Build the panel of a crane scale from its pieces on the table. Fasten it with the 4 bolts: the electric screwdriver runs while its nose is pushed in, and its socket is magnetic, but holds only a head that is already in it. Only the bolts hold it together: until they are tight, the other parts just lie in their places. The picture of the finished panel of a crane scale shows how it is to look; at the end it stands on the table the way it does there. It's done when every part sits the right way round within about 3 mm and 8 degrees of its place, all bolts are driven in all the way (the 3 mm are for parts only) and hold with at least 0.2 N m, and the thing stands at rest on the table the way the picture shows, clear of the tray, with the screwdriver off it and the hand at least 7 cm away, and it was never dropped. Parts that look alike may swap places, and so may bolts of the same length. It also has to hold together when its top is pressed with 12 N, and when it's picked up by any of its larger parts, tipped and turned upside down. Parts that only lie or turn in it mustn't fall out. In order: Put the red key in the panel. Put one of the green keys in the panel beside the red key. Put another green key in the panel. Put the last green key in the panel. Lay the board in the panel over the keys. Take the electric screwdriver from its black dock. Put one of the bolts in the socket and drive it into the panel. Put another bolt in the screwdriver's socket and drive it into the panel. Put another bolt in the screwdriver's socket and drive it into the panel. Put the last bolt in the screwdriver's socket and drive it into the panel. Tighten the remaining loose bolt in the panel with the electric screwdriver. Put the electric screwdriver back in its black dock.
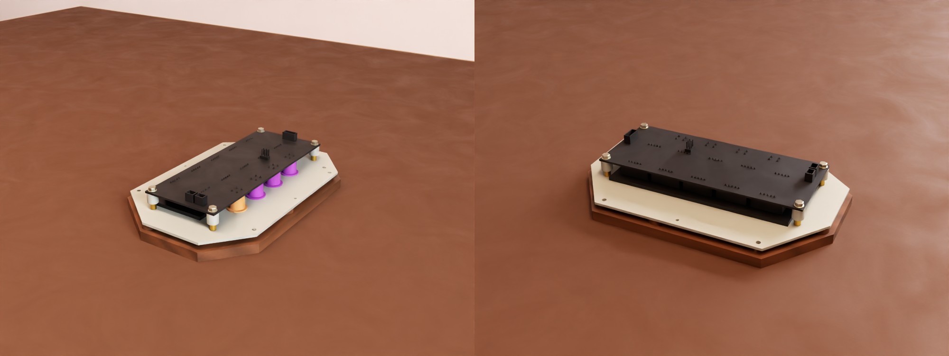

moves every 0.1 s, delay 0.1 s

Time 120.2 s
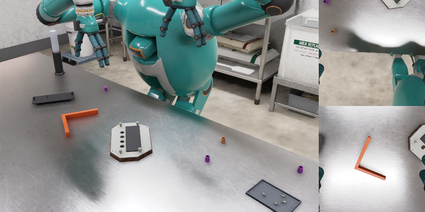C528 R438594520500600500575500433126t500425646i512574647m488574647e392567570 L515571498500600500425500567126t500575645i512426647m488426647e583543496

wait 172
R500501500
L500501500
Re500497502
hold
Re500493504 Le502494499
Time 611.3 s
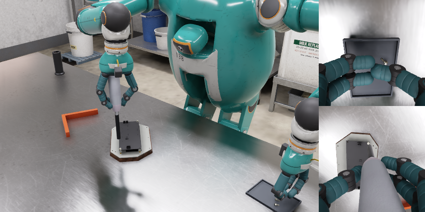C528 R468604455494600498403494477018t500483643i512520645m488516645e441563522 L575645404493600501415495447000t500507629i512496631m488495630e634548436

L500502501496532496500t500492495i500507496
L500501500497532495500
L500501500497532495500
L500501501497532495500i500505498m500505498
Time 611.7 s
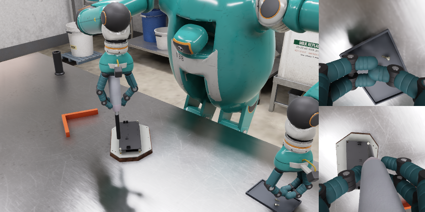C528 R468604455494600498403494477018t500483643i512520645m488516645e441563522 L575645404500600496400500499000t500504627i512499629m488498629e633550435

L500502501498532494500t500495497i500504498
L500502500499532494500m500504498
L500502500499532494500t500496498i500503498m500503498
L500501500499532493500
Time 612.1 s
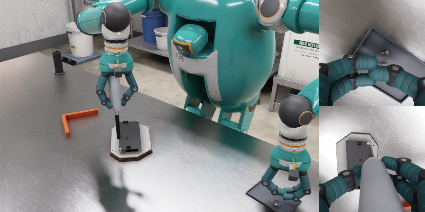C528 R468604455494600498403494477018t500483643i512520645m488516645e441563522 L575646404506600492411509545000t500505628i512498629m488498629e632552434

L500501501500532493500e494501496
Re500497501 L500501501501532493500
L500501500501532492500
L500501501501530492500t500495497
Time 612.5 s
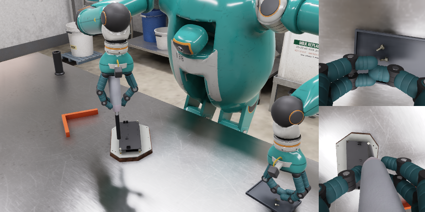C528 R468604455494600498403493477018t500483643i512520645m488516645e441562523 L575646404513598488444517581000t500505628i512498629m488498629e630553433

L500503502502528493500
R501499500 L500500500501522495500
L500500500501514496500
L500500500500507498500
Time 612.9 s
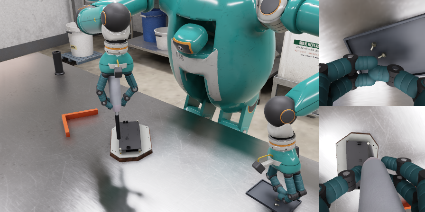C528 R468604455494600498403494477018t500483643i512520645m488516645e441563523 L575647405517598485474519595000t500505628i512498630m488498629e628554432

hold
L501500500500500500500
hold
hold
hold
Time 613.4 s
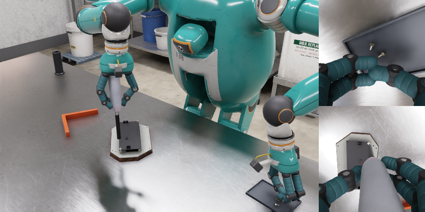C528 R468604455494600498403494477018t500483643i512520645m488516645e441563523 L575647404517597485476519595000t500505628i512498630m488498629e628554432

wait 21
L499502500t500496498i500503498m500503498
L498506501t500497499i500502499m500502499
L498510502
L498509502t500498499i500502499m500502499
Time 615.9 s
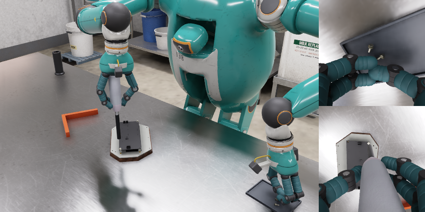C528 R468604455494600498403494477018t500483643i512520645m488516645e441563523 L575649405517597485476519595000t500505628i512498630m488498630e628556432

L498506502i500501499m500501499
L497503502
L496502504i500504499m500503499
L495502504i500504499m500503499
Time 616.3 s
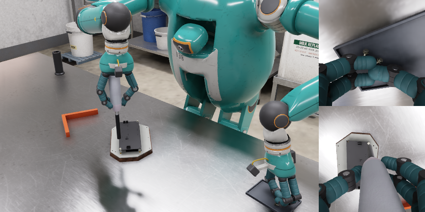C528 R468604455494600498403494477018t500483643i512520645m488516645e441563523 L574651406517597485476519595000t500504628i512497630m488497630e627557431

L495502505
L495502505t500498499i500505498
L495502505m500504498
L495501505
